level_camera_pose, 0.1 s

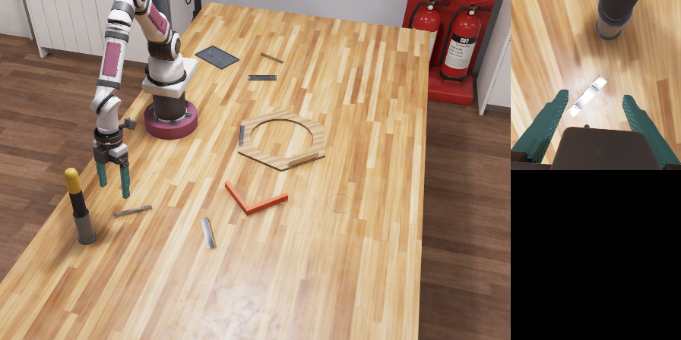R -343 1005 1054, -4 99 -11, -83 3 55, 70. Camera 1107, 1 66 75, 100 -2 0
R414751514496599489417503555070

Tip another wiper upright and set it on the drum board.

R421760517499600499426500567070
